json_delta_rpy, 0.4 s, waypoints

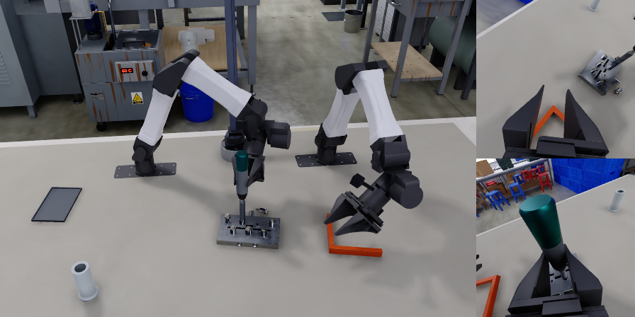R 360 -9 167, 87 -30 -40, -33 -94 1, 30. L 481 201 110, 29 -72 -64, -93 -37 -1, 40. Camera 1211 -80 847, -81 6 -58, 8 100 -1

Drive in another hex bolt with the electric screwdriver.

{"right": {"position": {"x": 2.0, "y": 0.0, "z": 9.6}, "rotation": {"roll": 0.5, "pitch": 0.5, "yaw": 0.0}, "grip": 0.28}, "left": {"position": {"x": 0.7, "y": -0.1, "z": -0.8}, "rotation": {"roll": 0.4, "pitch": -0.4, "yaw": -0.3}}}
